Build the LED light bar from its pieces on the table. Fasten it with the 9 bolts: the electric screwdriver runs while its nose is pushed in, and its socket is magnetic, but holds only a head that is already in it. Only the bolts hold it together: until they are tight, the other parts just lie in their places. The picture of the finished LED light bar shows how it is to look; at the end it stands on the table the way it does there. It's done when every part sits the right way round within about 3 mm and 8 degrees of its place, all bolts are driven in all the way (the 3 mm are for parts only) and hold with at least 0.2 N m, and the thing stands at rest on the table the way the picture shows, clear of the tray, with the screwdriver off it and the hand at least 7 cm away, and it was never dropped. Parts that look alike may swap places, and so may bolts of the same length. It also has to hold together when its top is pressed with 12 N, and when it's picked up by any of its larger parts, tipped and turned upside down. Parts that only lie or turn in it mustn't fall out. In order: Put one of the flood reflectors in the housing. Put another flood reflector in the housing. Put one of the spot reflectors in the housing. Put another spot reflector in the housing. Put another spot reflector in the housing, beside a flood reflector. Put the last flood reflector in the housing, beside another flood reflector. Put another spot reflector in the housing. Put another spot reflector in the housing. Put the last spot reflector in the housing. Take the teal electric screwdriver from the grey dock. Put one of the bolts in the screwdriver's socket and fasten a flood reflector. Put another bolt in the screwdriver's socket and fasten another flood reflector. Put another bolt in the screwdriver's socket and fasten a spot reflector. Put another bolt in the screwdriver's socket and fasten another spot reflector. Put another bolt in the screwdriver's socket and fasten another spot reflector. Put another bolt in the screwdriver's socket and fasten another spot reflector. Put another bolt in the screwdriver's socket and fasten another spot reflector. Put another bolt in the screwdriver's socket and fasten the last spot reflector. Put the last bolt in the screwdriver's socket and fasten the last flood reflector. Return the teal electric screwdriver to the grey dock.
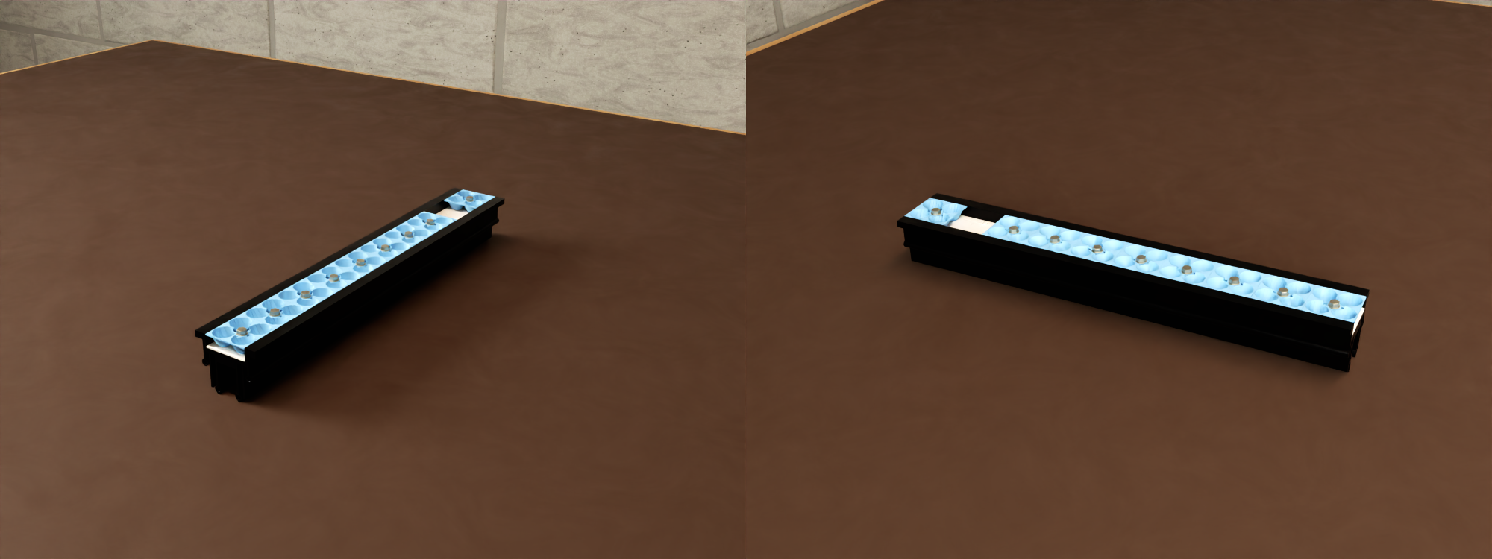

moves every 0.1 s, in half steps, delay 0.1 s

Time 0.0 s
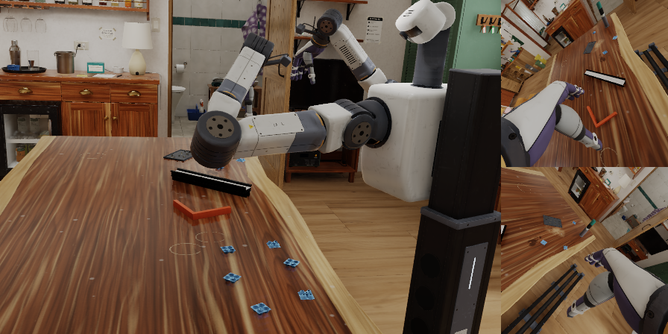C516 R549547705500600499452501588096t515488623i521606624m504606625r487607622l472604602e620557682 L496566606500600500548500412096t515512623i521394624m504394625r487393622l472396602e485562518

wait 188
R500502500 L500502500
hold
Le499510506
hold
Re510492503 Le504514509
Le509516509
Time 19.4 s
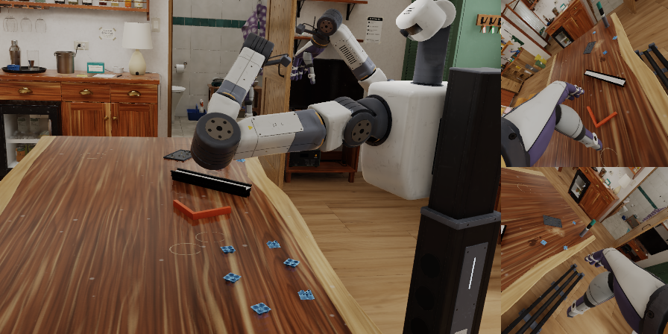C516 R549547705500600499452501588096t515488623i521606624m504606625r487607622l472604602e620557683 L496566606500600500548500412096t515512623i521394624m504394625r487393622l472396602e485563519

Le510514507
Le513512505
R500500500
L500500500e510504500
hold
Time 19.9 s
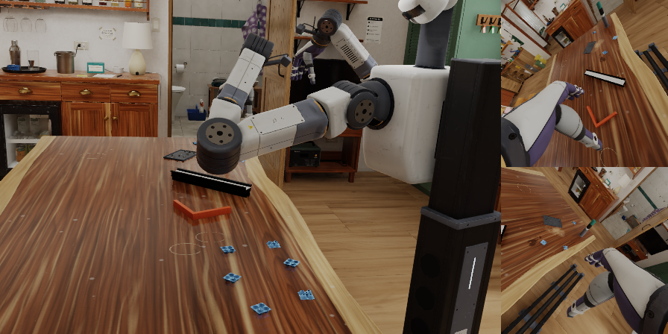C516 R549547705500600499452500588096t515488623i521606624m504606625r487607622l472604602e623554683 L496567606500600500548500412096t515512623i521394624m504394625r487393622l472396602e487566521

hold
hold
hold
hold
hold
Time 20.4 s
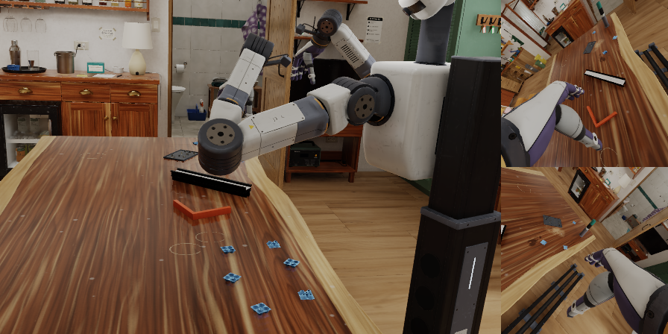C516 R549547705500600499452501588096t515488623i521606624m504606625r487607622l472604602e623554683 L496567606500600500548500412096t515512623i521394624m504394625r487393622l472396602e487567521

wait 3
B504499505
B516495518
B531489536
B543484550
B548481555
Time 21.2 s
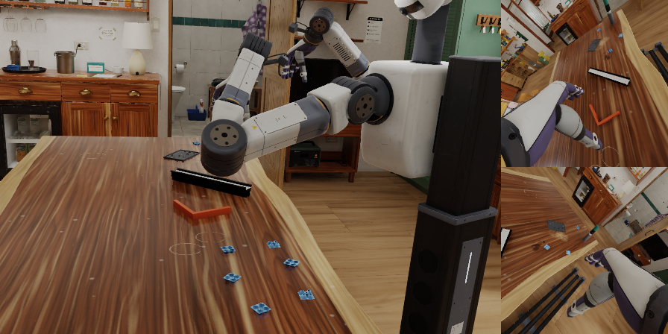C516 R539546707500600500446500584096t515488623i521606624m504606625r487607622l472604602e616553690 L492566605500600500554501416096t515512623i521394624m504394625r487393622l472396602e489567520

B543481551
B532485539
B516492521
B509494513
B516490521
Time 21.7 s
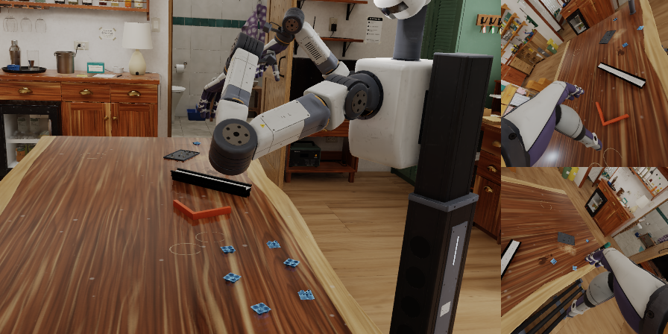C516 R517548715501600499435501576096t515488623i521606624m504606625r487607622l472604602e594553708 L485567607500600500565500424096t515512623i521394624m504394625r487393622l472396602e494567521

B530483539
B540476551
B541472553
B534475545
B521483529
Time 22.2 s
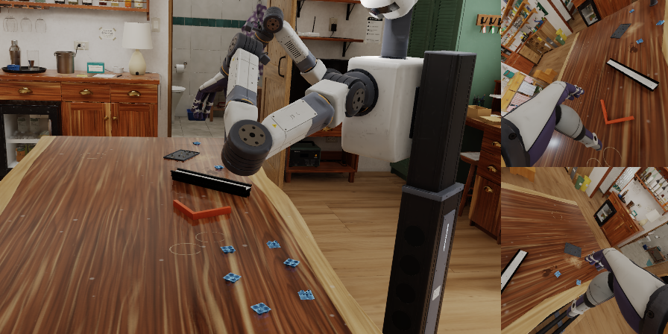C516 R496548719501600499424501565096t515488623i521606624m504606625r487607622l472604602e576554722 L481567607500600500576500435096t515512623i521394624m504394625r487393622l472396602e502567523

B510492515
B511492517
B520482532
B531471549
B536466557
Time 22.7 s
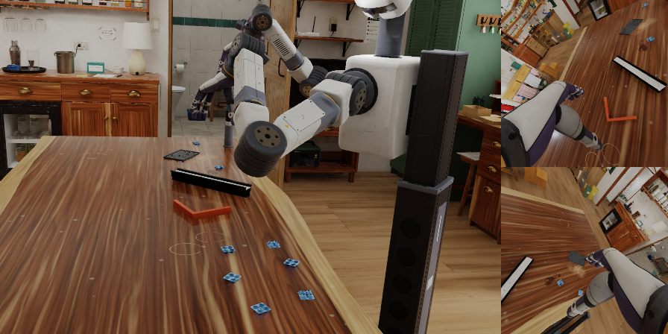C516 R485546716500600500418500557096t515488623i521606624m504606625r487607622l472604602e563553729 L481567604500600501582500442096t515512623i521394624m504394625r487393622l472396602e509567525

B533466553
B524473541
B512486521
B507492513
B511485521
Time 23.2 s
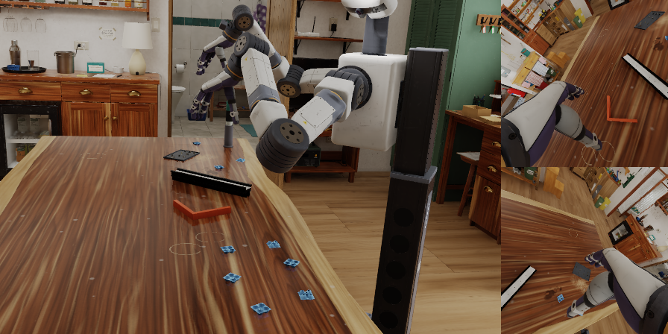C516 R470547718501600499411501545096t515488623i521606624m504606625r487607622l472604602e543553741 L481567606500600500589500455096t515512623i521394624m504394625r487393622l472396602e522567530

B521471538
B528461550
B528458553
B523463546
B515474532
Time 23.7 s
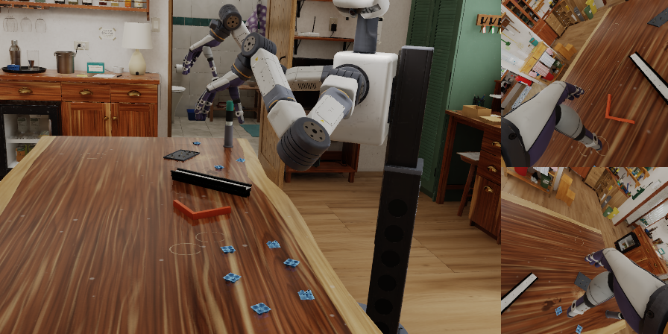C516 R455548717501600499405501530096t515488623i521606624m504606625r487607622l472604602e524553751 L485566608500600500595500470096t515512623i521394624m504394625r487393622l472396602e538567539

B507487515
B505489514
B510479528
B517465545
B521455554
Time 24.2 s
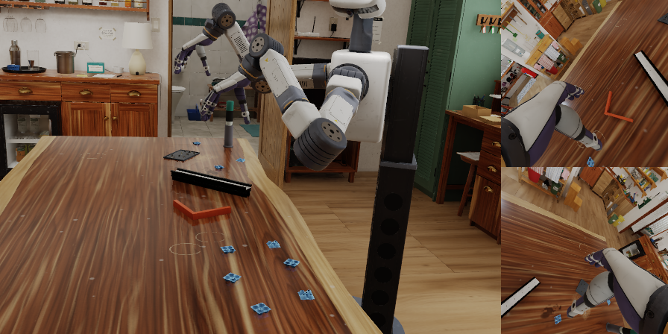C516 R451547712500600500403500522096t515488623i521606624m504606625r487607622l472604602e517553753 L488567606500600500597500477096t515512623i521394624m504394625r487393622l472396602e544567543

B518455552
B513464542
B507480524
hold
hold
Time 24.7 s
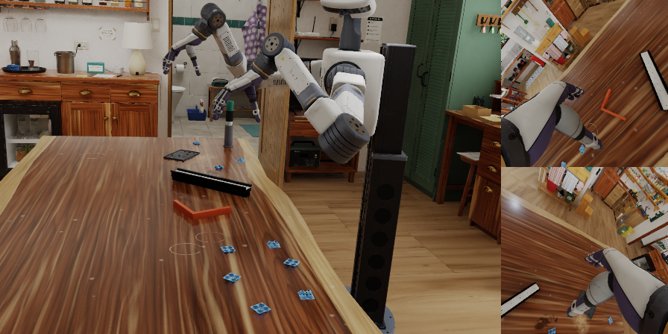C516 R442547711501600499400501508096t515488623i521606624m504606625r487607622l472604602e502553759 L495566612500600500600500491096t515512623i521394624m504394625r487393622l472396602e561567556

hold
hold
hold
hold
hold
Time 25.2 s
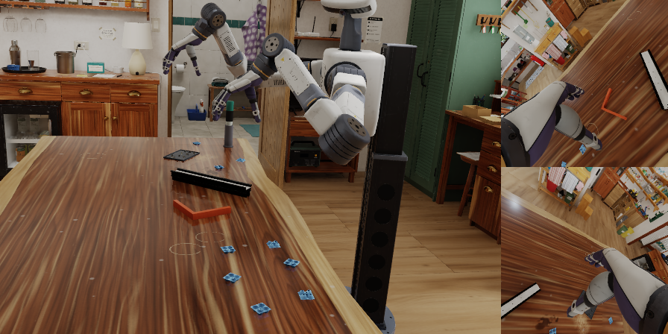C516 R443547710501600500400501509096t515488623i521606624m504606625r487607622l472604602e502553759 L495566611500600500600500491096t515512623i521394624m504394625r487393622l472396602e561567556

hold
hold
hold
hold
hold
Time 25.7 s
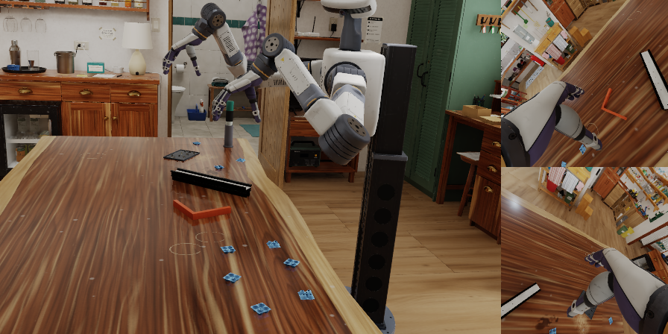C516 R443547710501600500400501509096t515488623i521606624m504606625r487607622l472604602e502554759 L495567611500600500600500491096t515512623i521394624m504394625r487393622l472396602e561567556

Ri499500500m500495500r500499500
Ri497500500m500471496r500482501l500495503
Ri495500500m501446477r501452490l503467506
Ri495500500m502446460r502437461l507440489
Rm502467455r502454449l507441461
Rm501488470r502480458l502468454
Rm500499488r501497482l501493468
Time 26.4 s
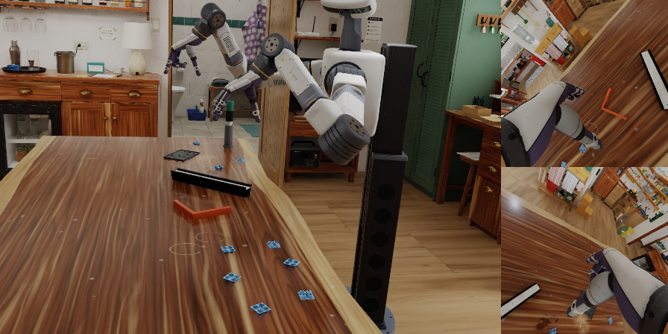C516 R443547710501600500400501509072t515488623i515605624m506545582r489541580l478539582e502554759 L495567611500600500600500491096t515512623i521394624m504394625r487393622l472396602e561567556

Rm500499496l501501490
Rr500500495l501500495
hold
Rr500500498l500500498
Rr500500499
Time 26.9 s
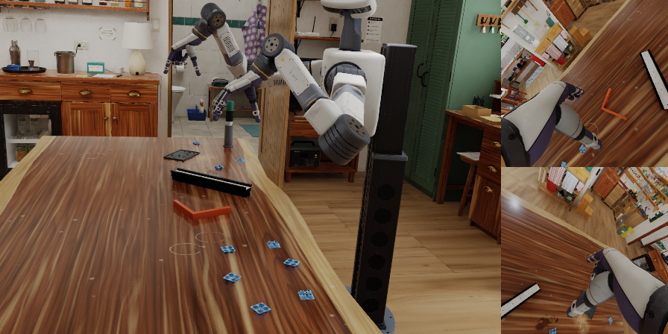C516 R443547710501600500400501509072t515488623i515605624m506543575r490540567l479539560e502553759 L495567611500600500600500491096t515512623i521394624m504394625r487393622l472396602e561567556

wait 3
Rt500504501i500492501
R502510506t500512501i500483498e503502515
R506524513t500511501i500484497e506504535
R514546530t500512499i500485488e514512564
R521566544t500510494i501487485e524516589
R524580551t500512487i501489487e535518600
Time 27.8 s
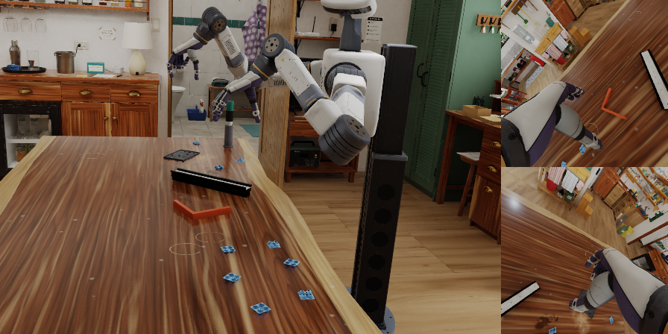C516 R444552713501600500400501509050t515500624i515586620m506543575r490540566l479539560e503555766 L495567610500600500600500491096t515512623i521394624m504394625r487393622l472396602e561567555

R528590554t500512484i500497494e539534590
R528592554t501510487i500498498
R528592554t500505498i501495499m500500499r500501499l500501499
R528588554t500508501i502490497m500500497r500500497l501501498
R528588554t500501499i500501500m500501500r500501500l500501500
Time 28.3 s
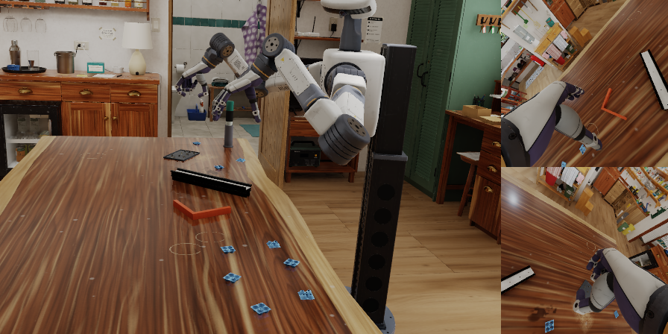C516 R452577728501600500400501509026t516517609i517573607m506543574r490540566l479539559e516568791 L495566611500600500600500491096t515512623i521394624m504394625r487393622l472396602e561567556

R529586555i499504501m500500501r500500501l500500501
R531586554t500498497e566536558
R533586553
R530586550e569540544
R530586550
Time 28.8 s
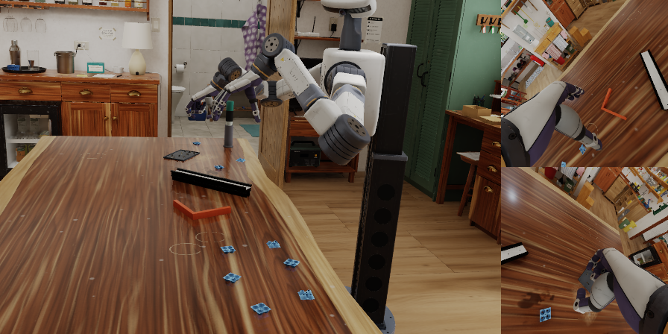C516 R459597740501600500400501509026t516518607i516575608m506543574r490540566l478539560e529576802 L495566611500600500600500491096t515512623i521394624m504394625r487393622l472396602e561567556

R530584550
R530584550
R529584548
R521582537
R512578521
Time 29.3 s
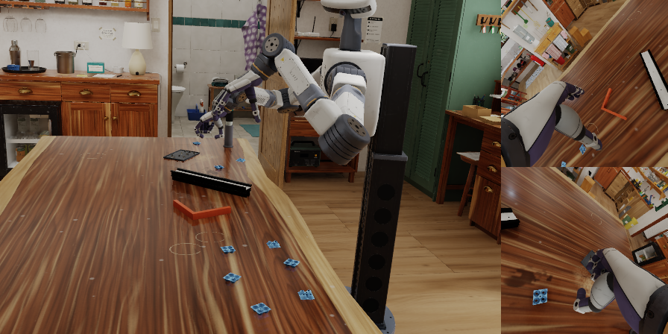C516 R467619753501600499400501509026t516518607i516575608m506543575r490540566l478539560e547583812 L495566611500600500600500491096t515512623i521394624m504394625r487393622l472396602e561567556

R505560507500498500500
R500538500
R497516500
hold
hold
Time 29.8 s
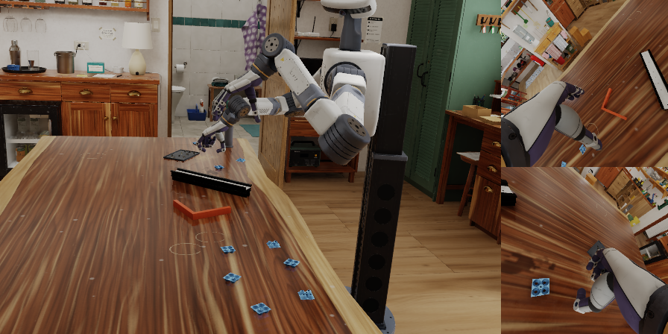C516 R468632756501600500400501508026t516518607i516575608m506543575r490540566l478539560e552587813 L495567611500600500600500491096t515512623i521394624m504394625r487393622l472396602e561567556

hold
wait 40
R502502496500496500500
R506506491500488500500
R514510478500474500500
R524514461500458500500
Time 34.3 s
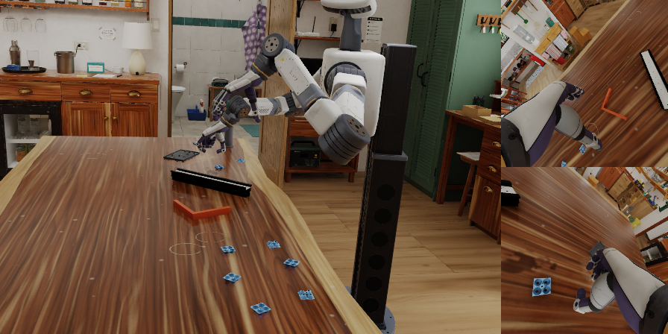C516 R468633755501600500400501505026t516518607i516575608m506543575r490540566l478539560e552587813 L495567611500600500600500491096t515512623i521394624m504394625r487393622l472396602e561566556

R533518447500444500500
R536522440500438500500e500488507
R531524444500446500500
R519526462498464501500
R510526480497482500500
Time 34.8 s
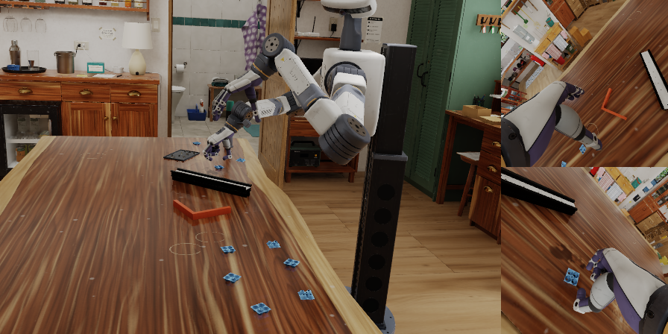C516 R476637742500600500408501460026t516518607i516575608m506543575r490540566l478539560e553585814 L495566611500600500600500491096t515512623i521394624m504394625r487393622l472396602e561566556

R505518494499492498500
R502510499
hold
hold
hold
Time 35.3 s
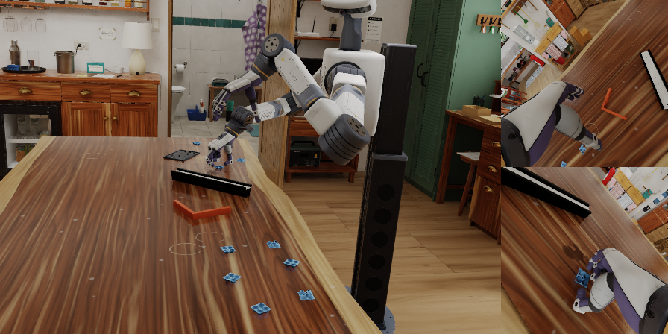C516 R477642740501600500412501452026t516518607i516575608m506543575r490540566l478539560e553586814 L495567611500600500600500491096t515512623i521394624m504394625r487393622l472396602e561567556

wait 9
R499504498
R499506498
R499508498
R499508498
R498508497
R498508497
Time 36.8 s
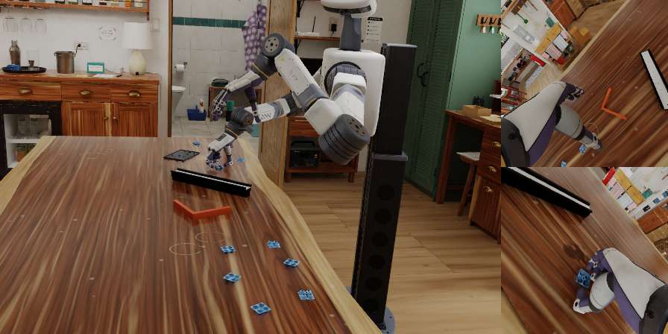C516 R477643739501600500412501453026t516518607i516575608m506543575r490540566l478539560e553587813 L495566611500600500600500491096t515512623i521394624m504394625r487393622l472396602e561567556

R499508498
R499508498
R500500500
hold
hold
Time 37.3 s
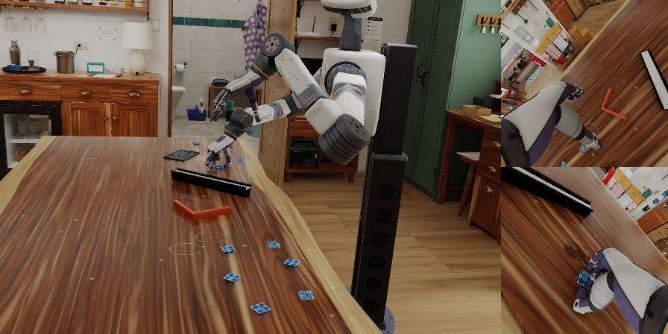C516 R477644739501600500412500453026t516518606i516575607m506543575r490540566l478539560e552587812 L495566611500600500600500491096t515512623i521394624m504394625r487393622l472396602e561567556

hold
hold
Ri500501501
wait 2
R500500500t500501500i500499500
R500498500t500504499i500497499m500500498r500500499l500500499
Rt501506499i501495498m500500497r500500497l501500497
Rt501506499i501494498m500500497
Rt501505499i501495499m500500497r500500497
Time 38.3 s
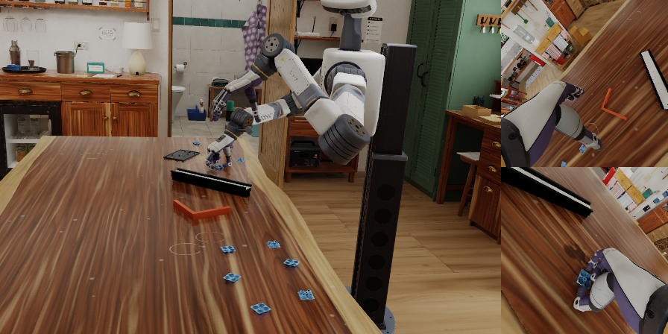C516 R477644739501600500412501453020t516522606i517572606m506543572r490540564l479539558e552587813 L495567611500600500600500491096t515512623i521394624m504394625r487393622l472396602e561567556

Rm500500497r500500497l501500498
Rt500504500i500497500m500500497r500500497l501500498
Ri500497500m500500497r500500497l500500498
Rt500504500i500496500m500500497r500500497l500500498
Rt500502500i500498501m500500497l500500498
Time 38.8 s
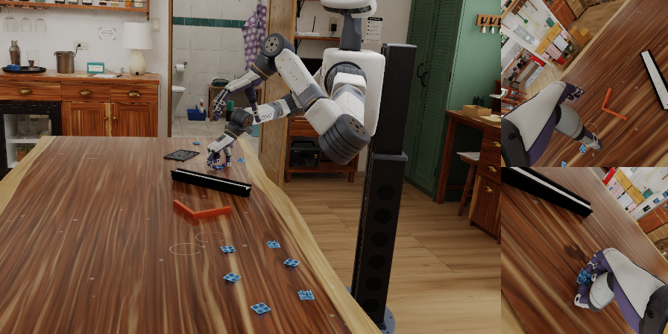C516 R477643739501600500412501453014t517526606i517567606m506543568r490540560l479539555e552587813 L495566611500600500600500491096t515512623i521394624m504394625r487393622l472396602e561566556

Rt500503499i500497500m500501498r500501498l500501498
Rr499502500l500501499
R501502502t501504499m500501501l500501500
Rl500500501
Ri501496499m500500501
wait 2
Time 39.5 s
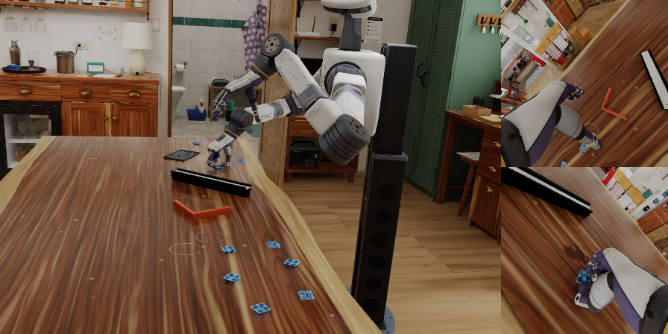C516 R477643739501600500412500453013t517527606i518567607m506544567r490542559l478540554e552587813 L495566611500600500600500491096t515512623i521394624m504394625r487393622l472396602e561567556

hold
R500504500
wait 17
R501500502
R500494500
R498480497m500500499r500500499l500501499
R497458485500496500500t500504499i500496499
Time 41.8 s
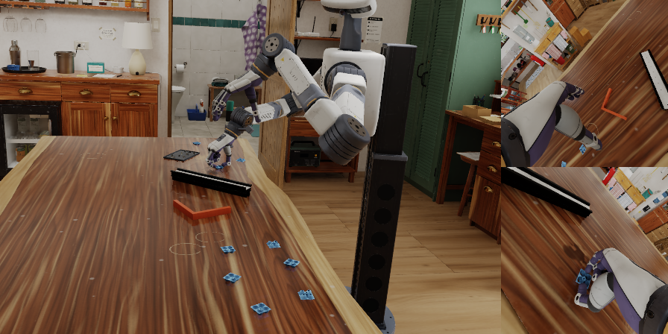C516 R477643739501600500412501453013t517527606i518566607m506544567r490542559l478540554e552587813 L495567611500600500600500491096t515512623i521394624m504394625r487393622l472396602e561567556

R497434472500492500500m500500498r500501498
R495422459500488500500
R491428445500486500500t500503499
R487444430500482500500
R486466419500478500500
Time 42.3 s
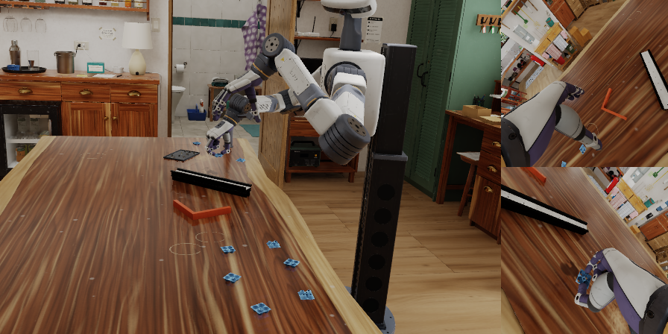C516 R475627731501600500416500446013t517528606i517566607m506544565r490543558l478541553e545584811 L495566611500600500600500491096t515512623i521394624m504394625r487393622l472396602e561566556

R488482410500476500500
R489492405500476500500
R488496400500474500500e441504434
R489500402500472500500
R488504408500474500500m500500501
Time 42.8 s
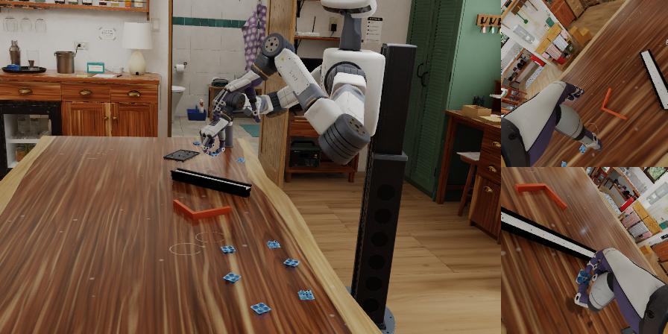C516 R472622705501600500431501427013t517528606i517566607m506544565r490543558l478541553e527585792 L495566611500600500600500491096t515512623i521394624m504394625r487393622l472396602e561566556

R488510410498476501500
R486516419498478501500
R487526433500482500500
R490530448500486500500
R496526466498490501500
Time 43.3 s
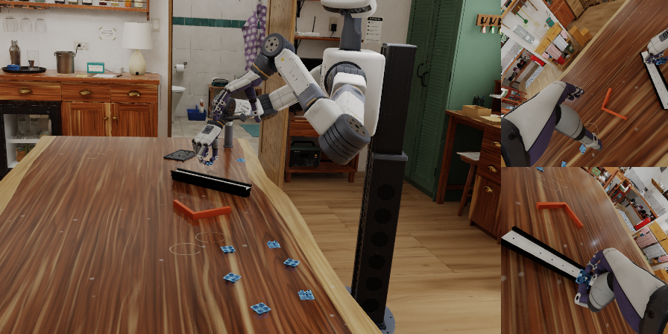C516 R469625686501600500446501416013t517528606i517566607m506544565r490543558l478541553e519587778 L495567611500600500600500491096t515512623i521394624m504394625r487393622l472396602e561566556

R499518481
hold
R499502498500500500500
hold
hold
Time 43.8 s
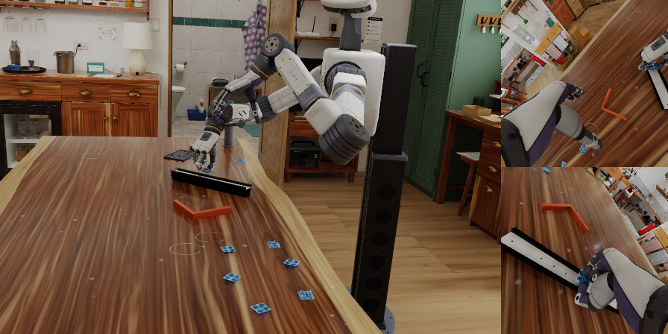C516 R468629681501600500450500414013t517528606i517566607m506544565r490543558l478541553e518588774 L495566611500600500600500491096t515512623i521394624m504394625r487393622l472396602e561567556

hold
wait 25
Rt499503499
hold
hold
hold
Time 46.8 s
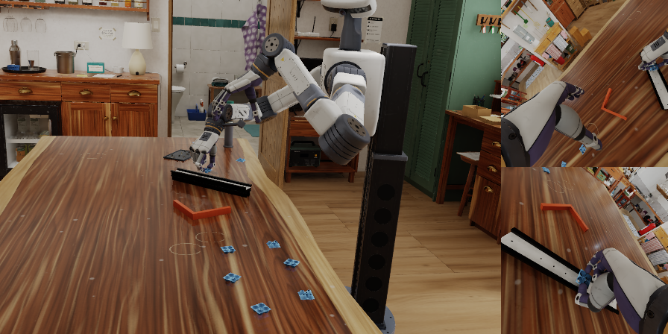C516 R468629681501600500450500414013t517528607i517566607m506544565r490543558l478541553e518588774 L495566611500600500600500491096t515512623i521394624m504394625r487393622l472396602e561567556

hold
Rt500503499
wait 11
R508490497
R517478493
R536468482
R556466468
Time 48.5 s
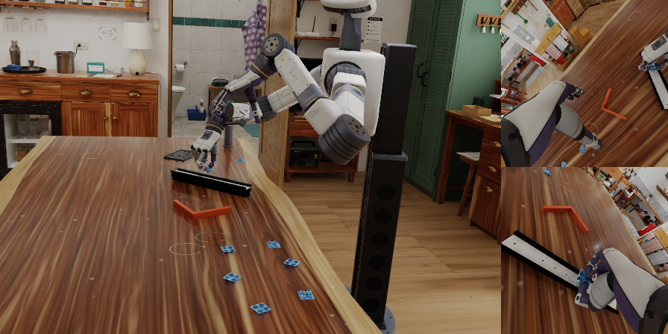C516 R470627680501600500450500414013t517528607i517566607m506544565r490543558l478541553e518588774 L495567611500600500600500491096t515512623i521394624m504394625r487393622l472396602e561567556

R575476457
R587492450e501514477
R592506449
R587514450500498500500
R572528456
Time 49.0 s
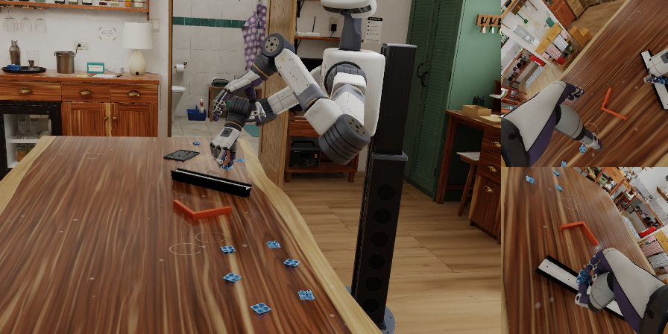C516 R489623670500600500450500414013t517528607i517566607m506544565r490543558l478541553e519591770 L495567611500600500600500491096t515512623i521394624m504394625r487393622l472396602e561567556

R552540466
R535540477
R525530487
R511514495
R504506499
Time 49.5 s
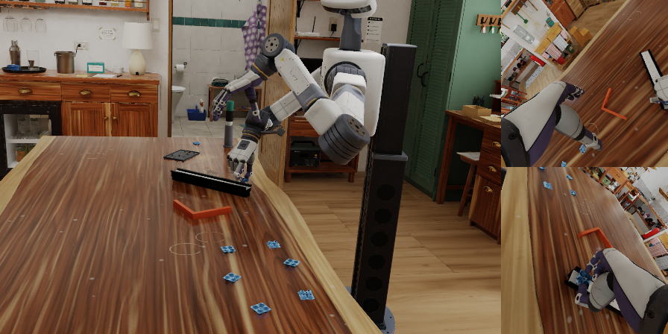C516 R502631661501600500450500413013t517528607i517566607m506544565r490543558l478541553e523598764 L495566611500600500600500491096t515512623i521394624m504394625r487393622l472396602e561566556

hold
hold
R500500500
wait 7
Rt501503499
hold
hold
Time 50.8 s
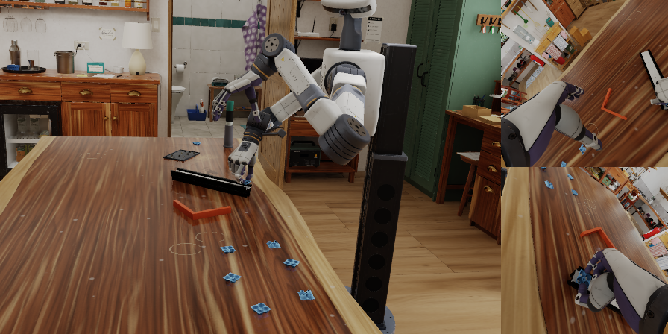C516 R502632661501600500450500413013t517528607i517566607m506544565r490543558l478541553e523598764 L495567611500600500600500491096t515512623i521394624m504394625r487393622l472396602e561567556

Rt500503499
hold
R499500498
R499504496
R500506493
R501508494
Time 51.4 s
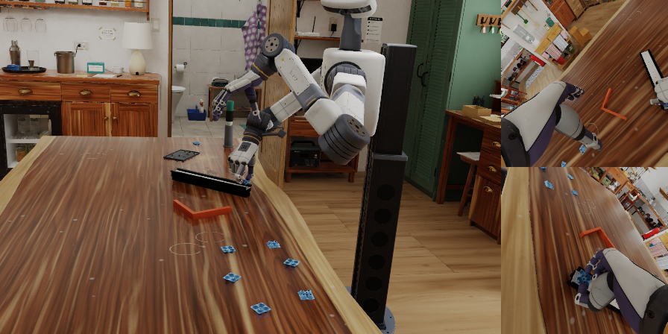C516 R502632661501600500450500413013t517527607i517566607m506544565r490543558l478541553e523598763 L495566611500600500600500491096t515512623i521394624m504394625r487393622l472396602e561567556

R499506496
R500506497
R499506498
R500506500
R500506500
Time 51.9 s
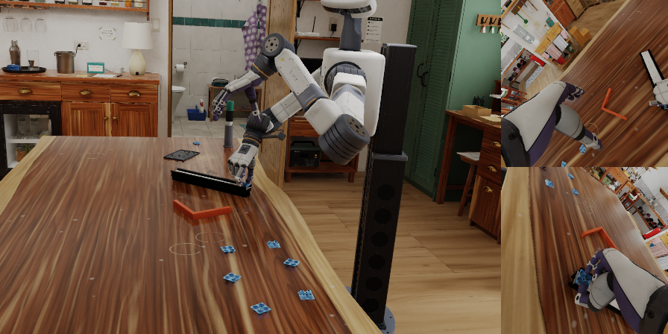C516 R502634660501600500450500413013t517527607i517566607m506544565r490543558l478541553e523599763 L495566611500600500600500491096t515512623i521394624m504394625r487393622l472396602e561567556

R500506500
hold
R500500500
hold
hold
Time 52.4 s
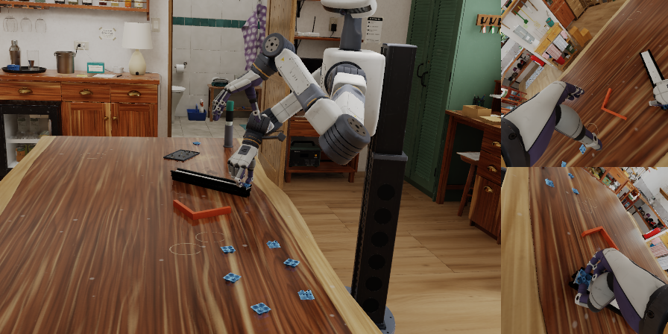C516 R502634660500600500450500413013t517527607i517566607m506544565r490543558l478541553e524599763 L495566611500600500600500491096t515512623i521394624m504394625r487393622l472396602e561567556

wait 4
Ri500497499
Rt500501500i500499500
Rt500499500i500501500
Rt500497500i500502500
hold
Ri500502500
Rt499497500i499504500
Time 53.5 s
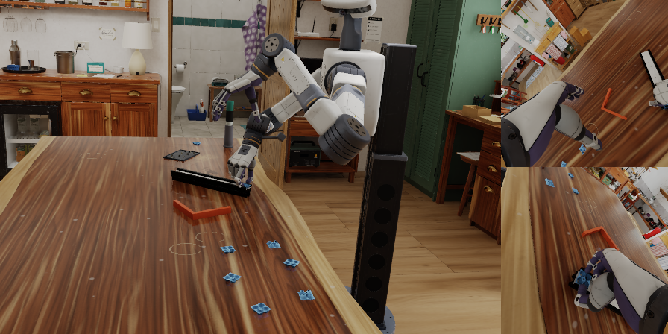C516 R502634660501600500450500413015t517525607i517567607m506544565r490543558l478541553e524599763 L495566611500600500600500491096t515512623i521394624m504394625r487393622l472396602e561567556

Rt499496500
Rt499497500
Rt500499500
Rt500497500i500504500m500500501r500499501l500499501
Ri499505500m500499505r500498505l500499504
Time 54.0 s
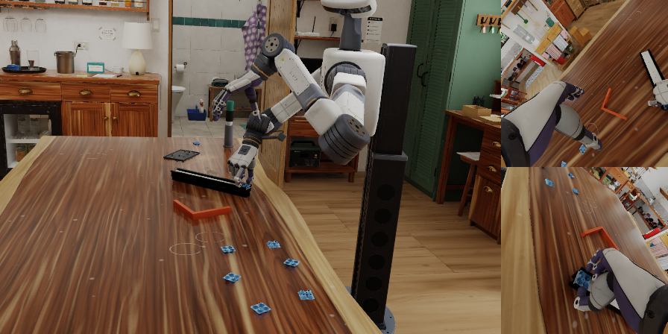C516 R502634660501600500450500413021t516521607i517571607m506544565r490543557l478541553e524599763 L495566611500600500600500491096t515512623i521394624m504394625r487393622l472396602e561567556

Rt500498500i499505500m500500506r500498506
Rm500500506r500499506l500499504
Rt500499500m500500504r500500504l501499503
Rl501499503
Ri500499500m500500502r500500502
